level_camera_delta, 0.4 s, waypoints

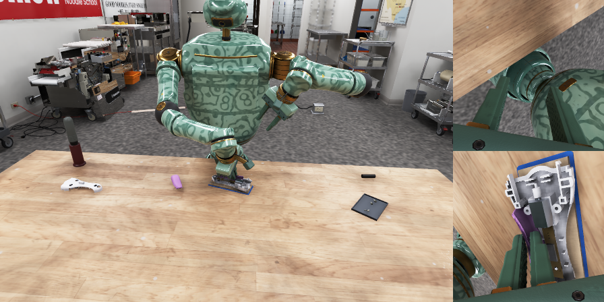R 29 528 848, 18 87 46, -35 49 -80, 6. L 140 352 921, -42 84 35, -64 -54 54, 42. Base. Camera 1326, 0 45 89, 100 -1 0

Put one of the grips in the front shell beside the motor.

R499502500500500500499 L499500500500500500500 B500500500
